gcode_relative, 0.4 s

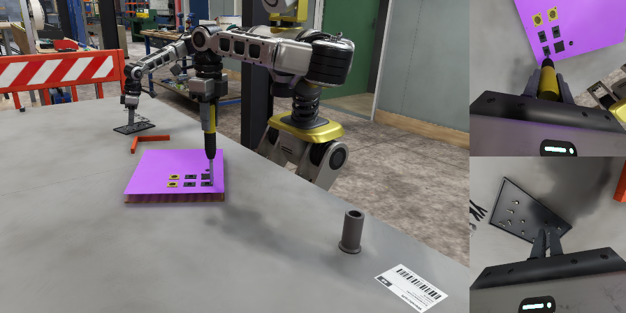R 423 -500 37, 14 -6 -99, 39 92 0, 9. L 412 154 206, 0 0 -100, -87 -50 0, 30. Base. Camera 836 921 485, -50 -77 -39, -84 55 0

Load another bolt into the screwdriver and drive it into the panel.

T1 G91 G1 X-0.4 Y-0.8 Z-10.8 A0.0 B0.0 C0.5 S18.9
T2 G91 G1 X0.5 Y0.0 Z-7.7 A0.0 B0.0 C0.0 S20.5
